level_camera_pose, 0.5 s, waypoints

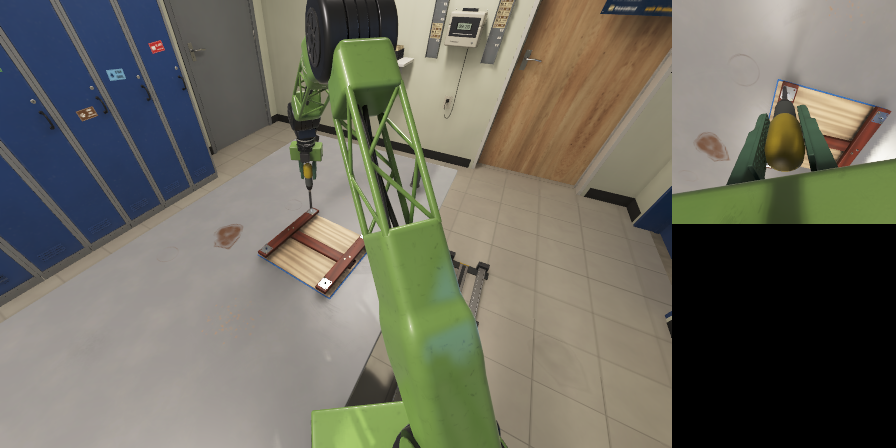R -105 565 893, 0 100 3, 100 0 -9, 34. Base. Head -5 42. Camera 748, 0 67 74, 100 0 0
R474641473500600503600500491034 B500500500 E500500

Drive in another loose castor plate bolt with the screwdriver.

R474641474500600504600500491022 E501500
